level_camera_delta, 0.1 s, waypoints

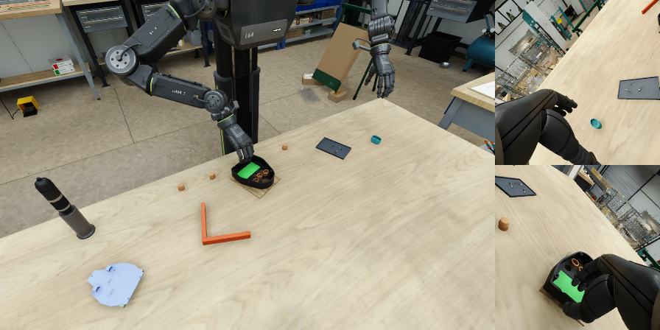R -21 555 621, 0 100 1, 75 0 -66, 26, tips 12 20 104, 18 58 105, 3 59 105, -10 59 102, -23 60 92. L 463 433 845, 0 100 0, -17 0 99, 81, tips 13 10 103, 18 -89 104, 3 -90 105, -11 -90 102, -24 -88 86. Base. Camera 617, -1 70 72, 100 1 0

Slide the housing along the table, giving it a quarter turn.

R500516501500500500499t500501501i500499500m500499500r500499500l500500500 L501500500500499500500 B500501500
